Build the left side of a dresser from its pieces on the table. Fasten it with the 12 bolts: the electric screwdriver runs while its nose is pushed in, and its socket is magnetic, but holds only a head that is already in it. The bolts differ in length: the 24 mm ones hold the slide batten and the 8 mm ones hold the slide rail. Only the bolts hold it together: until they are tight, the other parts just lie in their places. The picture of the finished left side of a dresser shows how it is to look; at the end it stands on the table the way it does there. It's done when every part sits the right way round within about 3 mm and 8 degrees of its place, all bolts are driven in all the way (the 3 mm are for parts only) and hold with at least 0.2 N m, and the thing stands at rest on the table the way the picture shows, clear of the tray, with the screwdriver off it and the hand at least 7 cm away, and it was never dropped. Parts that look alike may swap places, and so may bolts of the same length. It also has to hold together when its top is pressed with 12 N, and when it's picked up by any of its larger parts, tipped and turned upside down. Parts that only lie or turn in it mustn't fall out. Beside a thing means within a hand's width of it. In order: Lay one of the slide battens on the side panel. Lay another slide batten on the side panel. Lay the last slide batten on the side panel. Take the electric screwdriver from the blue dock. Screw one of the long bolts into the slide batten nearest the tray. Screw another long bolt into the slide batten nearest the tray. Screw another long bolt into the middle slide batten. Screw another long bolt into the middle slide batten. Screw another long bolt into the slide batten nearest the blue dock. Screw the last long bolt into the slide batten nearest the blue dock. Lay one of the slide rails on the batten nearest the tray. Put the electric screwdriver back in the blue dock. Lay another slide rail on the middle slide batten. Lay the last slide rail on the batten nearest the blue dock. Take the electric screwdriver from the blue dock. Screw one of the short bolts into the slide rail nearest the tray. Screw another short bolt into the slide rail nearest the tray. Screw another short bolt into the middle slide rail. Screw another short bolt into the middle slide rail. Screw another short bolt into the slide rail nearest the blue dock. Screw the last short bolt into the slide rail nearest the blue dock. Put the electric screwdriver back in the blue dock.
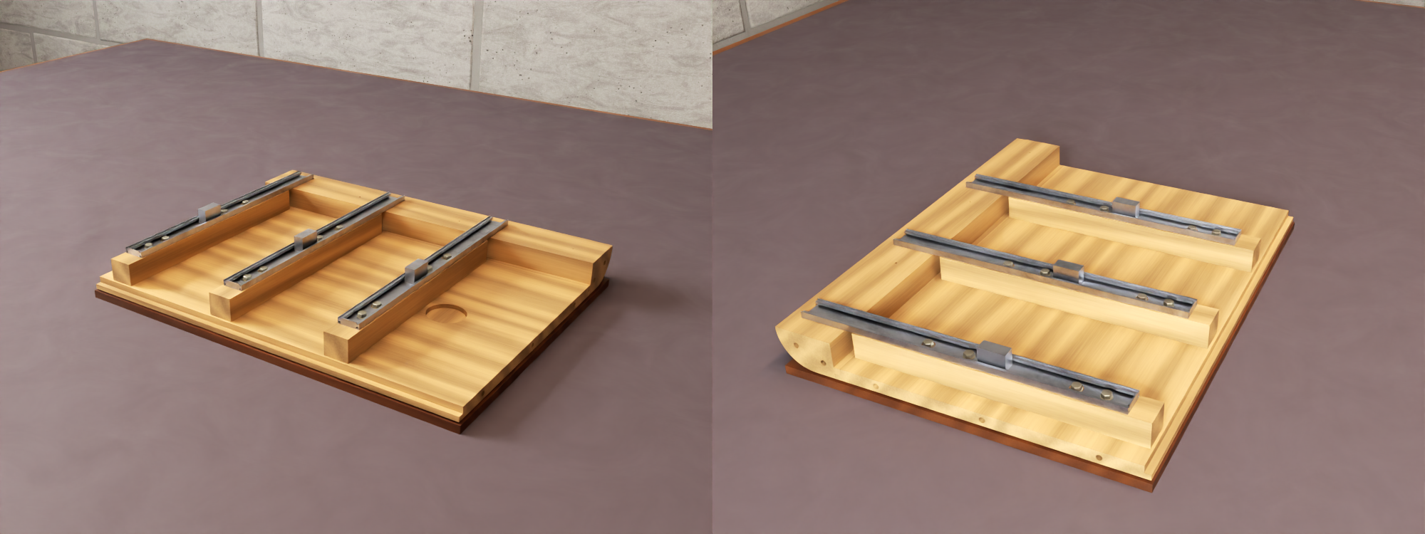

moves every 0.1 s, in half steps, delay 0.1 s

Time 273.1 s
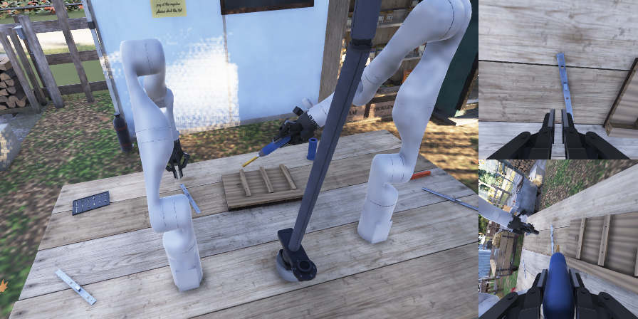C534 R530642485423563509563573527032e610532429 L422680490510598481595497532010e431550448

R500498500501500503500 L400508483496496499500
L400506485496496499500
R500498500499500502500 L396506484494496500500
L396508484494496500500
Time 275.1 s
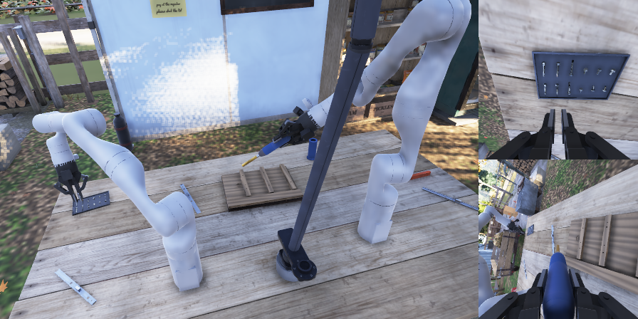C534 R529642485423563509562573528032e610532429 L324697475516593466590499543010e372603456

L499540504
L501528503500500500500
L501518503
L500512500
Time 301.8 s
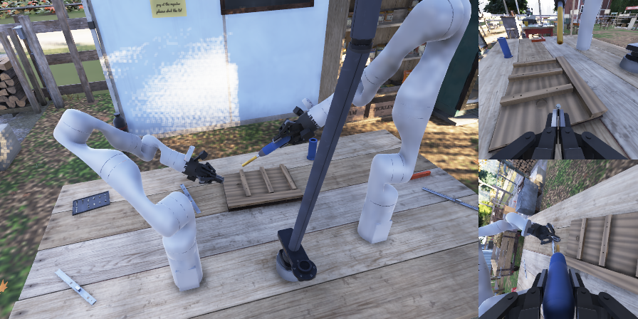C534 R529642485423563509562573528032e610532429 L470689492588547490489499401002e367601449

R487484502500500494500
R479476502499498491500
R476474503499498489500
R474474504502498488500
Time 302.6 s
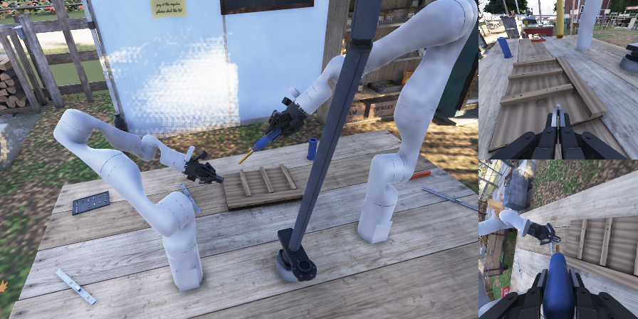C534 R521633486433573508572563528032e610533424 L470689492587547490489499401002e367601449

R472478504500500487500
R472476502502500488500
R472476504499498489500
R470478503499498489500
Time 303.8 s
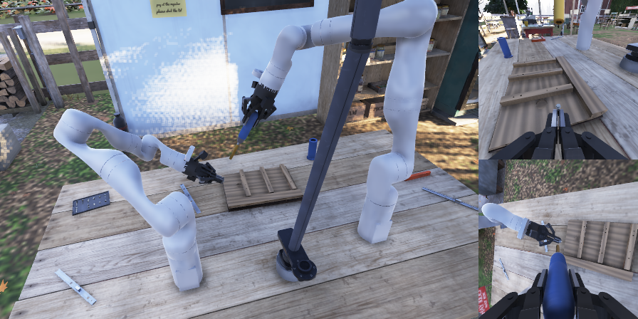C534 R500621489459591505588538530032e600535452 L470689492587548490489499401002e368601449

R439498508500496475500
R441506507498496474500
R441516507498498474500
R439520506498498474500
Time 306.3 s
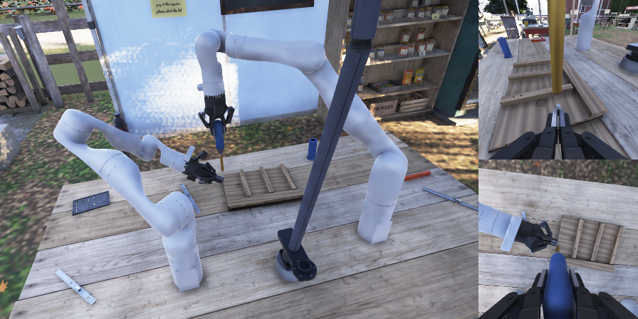C534 R473632492501600500594499534032e548561473 L470689492588547490489499401002e367601449

hold
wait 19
R501508498
R501520498
R501526498
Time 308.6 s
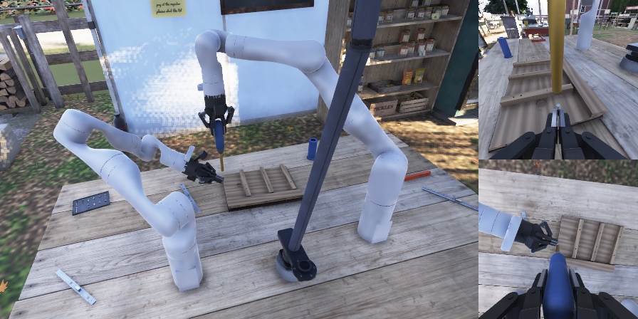C534 R473633492501600500594499534032e549561473 L470689492588547490489499401002e367601449

R503524499
R502520501
R500516500
R500510500 L500498500
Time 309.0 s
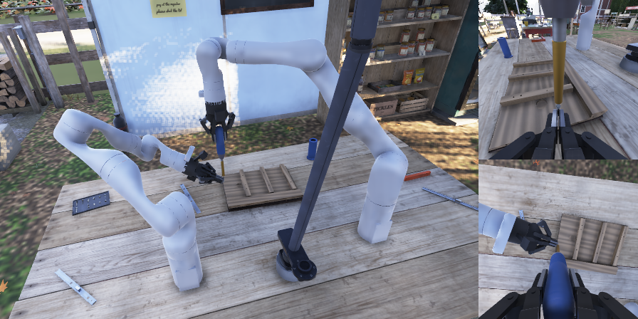C534 R474639492501600500594499534032e549561474 L470689492588547490489499401002e367601449

R500508500
R500504500500496500500
R500502500500492500500
R500498500500498500500
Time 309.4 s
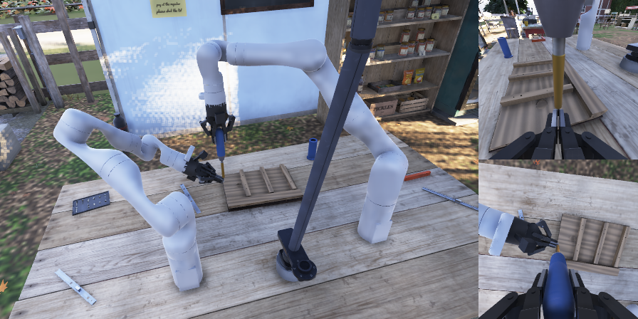C534 R474641492501600500593499536032e550561474 L470689492587548490490499401002e368600449

R500498500500506500500
R500500500500506500500
hold
hold
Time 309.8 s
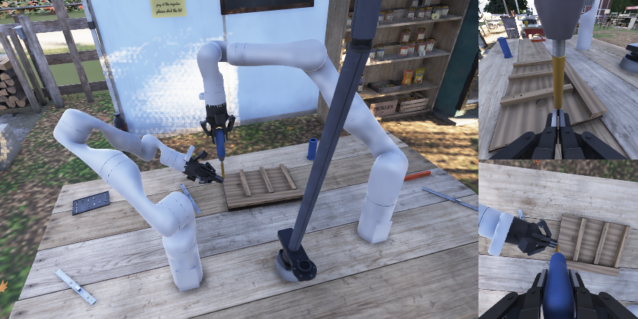C534 R474641492501600500594499534032e550561474 L470689492588547490489499401002e368600449

hold
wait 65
L500500500500500500514
L500500500500500500508
hold
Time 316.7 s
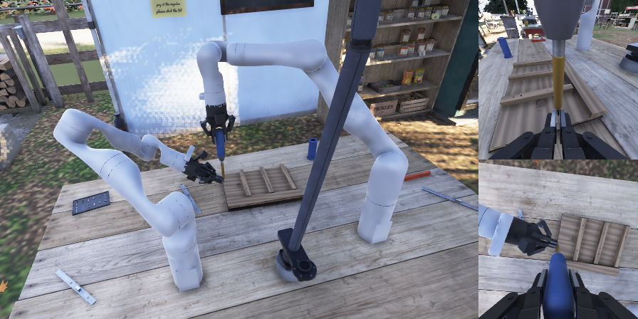C534 R474641492501600500594499534032e549561474 L470689492587548490489499401021e368600449

hold
hold
hold
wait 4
L494500500
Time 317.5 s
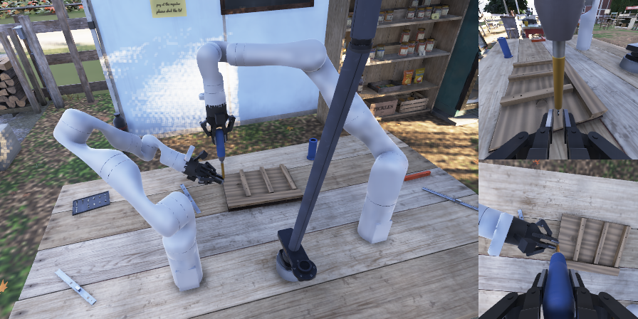C534 R474641492501600500594499534032e549561474 L470689492587548490489499401014e368600449

L480502502
L459500504497498501500
L440498504
L422496507490494505500
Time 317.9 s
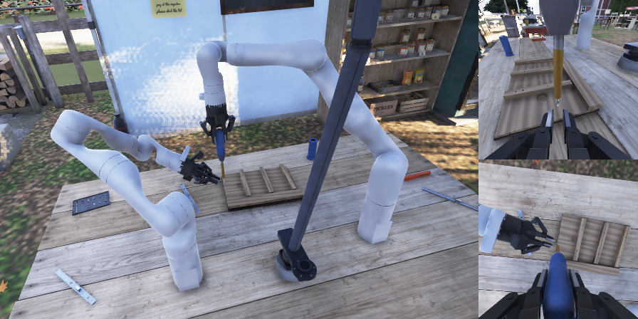C534 R474641492501600500594499534032e550561474 L462689493587548491490498400014e366600446

L409494503479488514500
L402490499471482520500
L395488494465480525500
R505496504 L396490490462478526500
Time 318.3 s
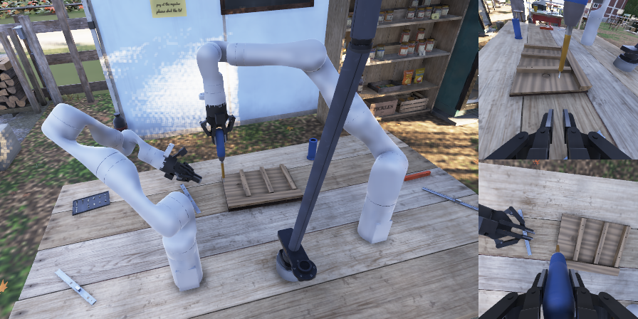C534 R474641492501600500594499534032e549561474 L441687492581557491504478403014e368590441

R515494513 L395488492462476526500
R530492532 L395492492462474526496
R546490552 L395490492464474528500
R559494567 L395492492466472529500
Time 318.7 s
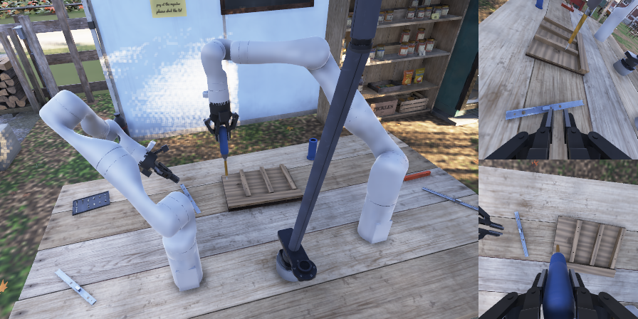C534 R480640498501600500594499534032e554559476 L418685490571569488529456415014e373580439

R563502574 L395494494466470529505
R557518564 L393498494468470528500
R546528548 L394498496470470528500
R527534527 L390500495470466530500
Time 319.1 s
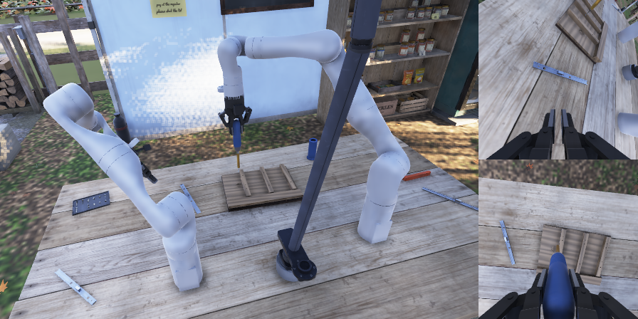C534 R492643512501600500594499534032e563557482 L395684489559580486557447437009e377577441

R511532512 L392502496472466529500
R503522503 L393504494474466530500
R500510500 L395504494476464530500
L396504497478464531500
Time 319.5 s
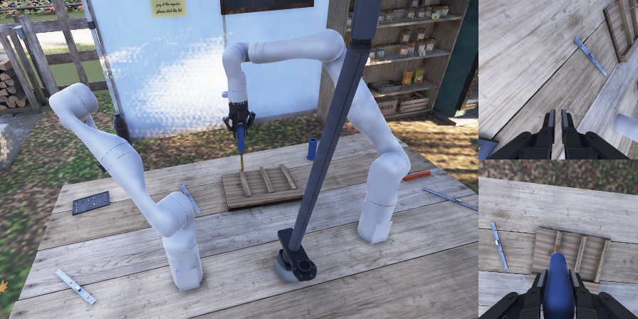C534 R493649513501600500594499534032e564557483 L371684487545588483581452466009e379579445

L397508495480464531500
L397512495480462531500
L391514493482460532500
L393514494486462531500
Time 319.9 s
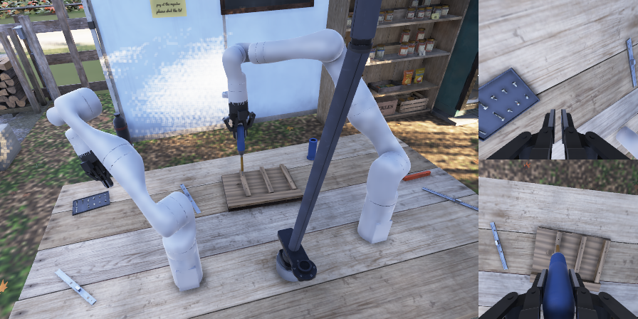C534 R493649513501600500594499534032e564557483 L345686486527594480596472502009e377584449

L394514492488462532500
L397516493488462532500
L403520497488464530500
L423532499491472522500
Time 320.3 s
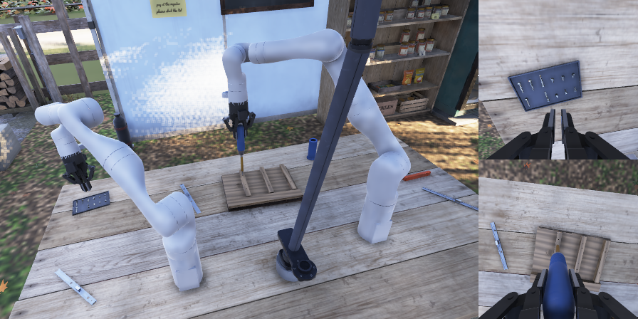C534 R493649513501600500594499534032e564557483 L326688484514596478596492528009e374594453

L452546500495484515500
L477554501498492508500
L491554503499498504500
L497546503
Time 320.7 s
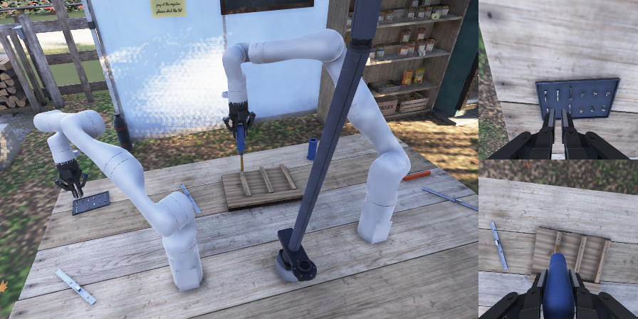C534 R493649513501600500594499534032e564557483 L319698484510596476593499536009e371604455

L499532502
L502520501
L499512502
L502508501
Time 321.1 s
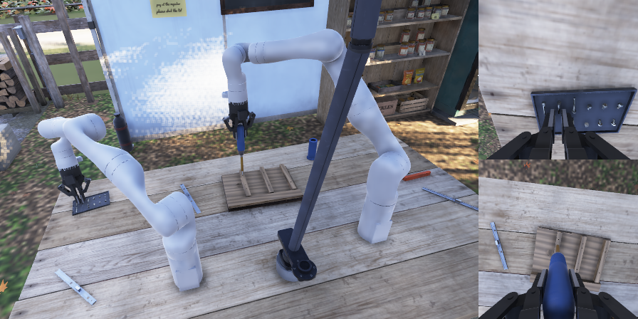C534 R493649513501600500594499534032e564557483 L319704484510597476594500535009e371606456

L500506500
L500504500
hold
hold
hold
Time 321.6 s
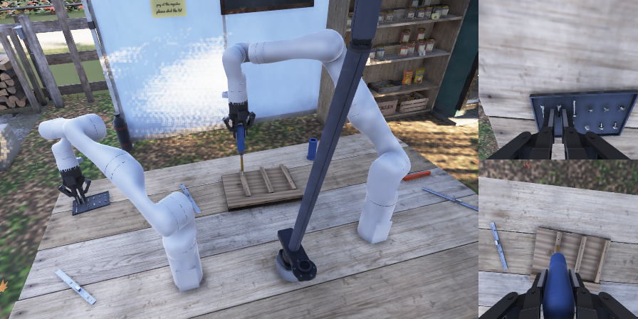C534 R493649513501600500594499534032e564557483 L319704484509597476594500535009e371606456

hold
hold
hold
hold
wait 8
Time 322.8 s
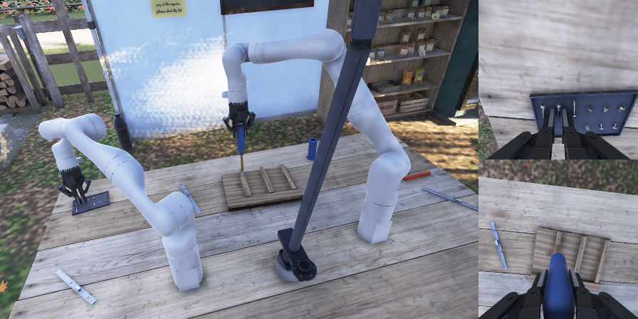C534 R493649513501600500594499534032e564557483 L319704484509597476594500535009e371606456

hold
hold
hold
hold
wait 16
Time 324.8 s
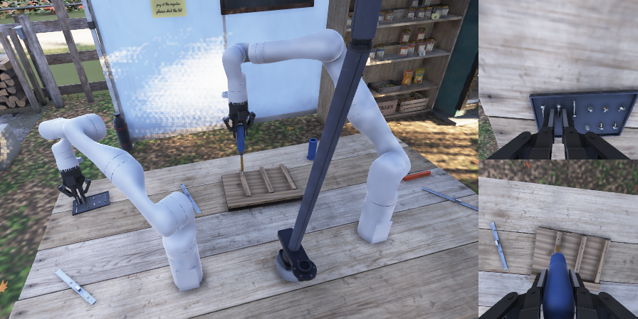C534 R493649513501600500594499534032e564557483 L319704484509597476594500535009e371606456

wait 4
L500502500500500500495
R500500500
R499502502
R499504502
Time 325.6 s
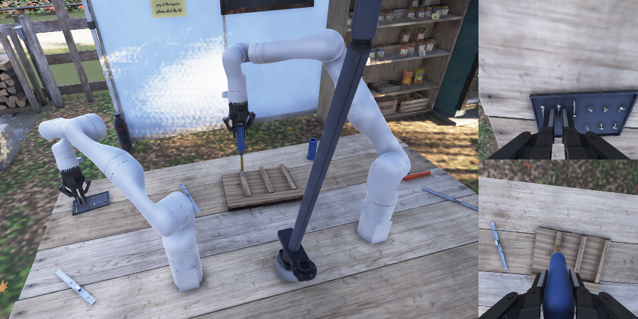C534 R493649513501600500594499534032e564557483 L319704484509597476594500535002e371606456

R502504501
R503502499
R500500500 L500498500
L501490498
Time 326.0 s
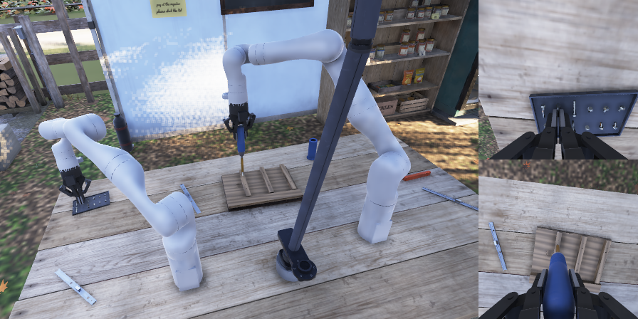C534 R493650513501600500594499534032e564557483 L319704484509597476594500535002e371606456

L499478497
L497462501
L499460502
L502470501
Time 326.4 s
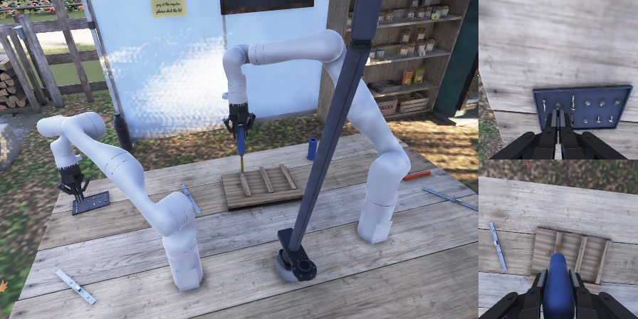C534 R493650513501600500594499534032e564557483 L319699484509597476594500535002e372602455

L502484501
hold
L500498500
hold
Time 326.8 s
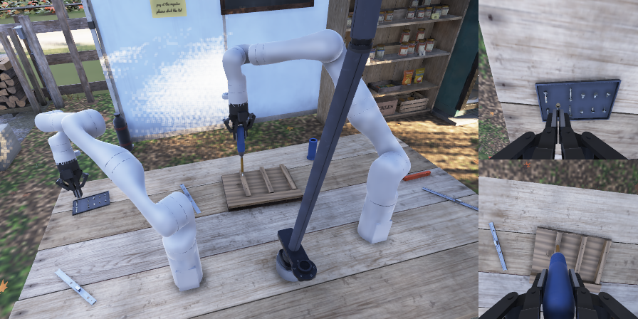C534 R493650513501600500594499534032e564557483 L320696484509597476594500535002e372602455

hold
hold
hold
hold
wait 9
